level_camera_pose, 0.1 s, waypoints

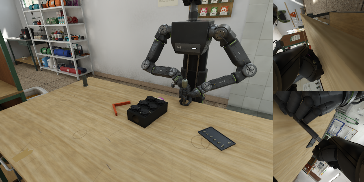R 265 468 899, -42 36 -83, 91 18 -39, 0, tips 30 55 86, 16 29 61, 5 26 63, -8 22 60, -18 23 59. L 296 573 967, -49 53 -69, 82 0 -58, 0, tips 15 -34 90, 16 -45 91, 6 -38 53, -9 -37 47, -18 -35 43. Base. Camera 577, -2 42 91, 100 5 0
R566617475458536417591518461000t500500500i500500500m500500500r500500500l500500500 L574643492451553431582500442000t500500500i500500500m500500500r500500500l500500500 B500500500

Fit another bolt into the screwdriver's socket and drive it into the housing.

R567618474457534416590518461000t498504498i498507481m500512483r499514482l499512478 Lt501494497i501505497
